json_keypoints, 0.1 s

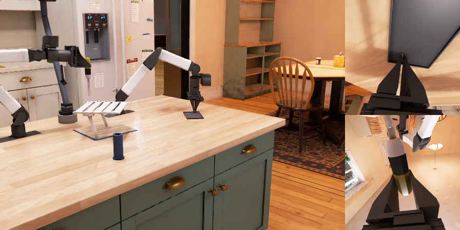R 179 28 316, 35 93 -8, -94 35 0, 27. L 384 606 16, -16 15 -98, -64 -77 -1, 6. Camera 1772 -1031 548, -67 70 -25, 72 69 0
{"right": {"points": [137.6, -83.8, 325.6, 201.7, 20.0, 315.9, 157.2, 36.6, 315.7]}, "left": {"points": [403.2, 588.0, 133.3, 375.4, 596.0, 16.2, 391.8, 615.7, 16.4]}}

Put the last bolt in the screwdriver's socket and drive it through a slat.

{"right": {"points": [137.6, -83.8, 325.6, 197.0, 21.7, 315.8, 161.9, 34.8, 315.6]}, "left": {"points": [403.2, 588.0, 133.3, 377.2, 598.2, 16.2, 390.0, 613.5, 16.4]}}
